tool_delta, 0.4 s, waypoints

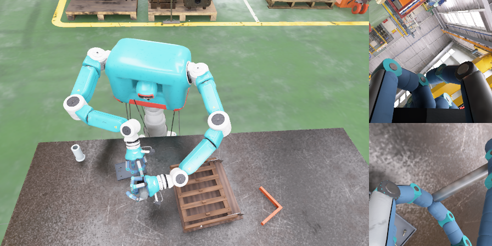R -170 987 542, 13 83 -55, -89 -15 -43, 0, tips 0 -7 111, 77 0 122, 0 5 111, -75 0 122. L -185 900 407, -94 1 -33, 33 20 -92, 0, tips 0 3 115, 6 0 79, 0 -11 78, -8 0 78. Base. Camera 1105, 3 76 65, 100 -4 0

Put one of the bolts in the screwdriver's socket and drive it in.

R500501500500500500507t500497500i502500499m500505500r498500499 L499499499499500500503t500500500i495500440m500489438r486500439 B500500500
